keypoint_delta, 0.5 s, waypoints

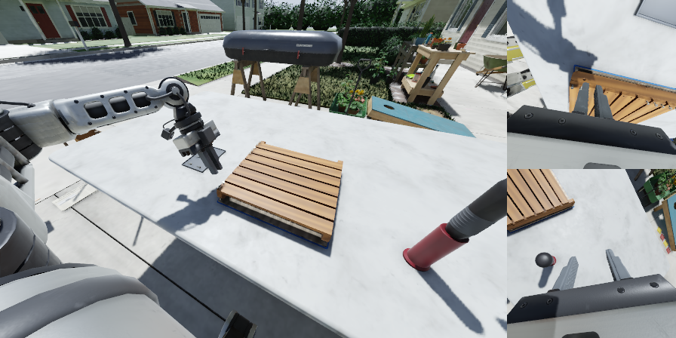R 428 97 197, 3 79 62, 66 -48 58, 52. L -107 312 375, 38 90 -19, 44 1 90, 11. Base. Head 28 40. Camera 398, 0 64 76, 100 0 0

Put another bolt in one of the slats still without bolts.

R500500500 L529510541372520563373520563 B500500500 E499500
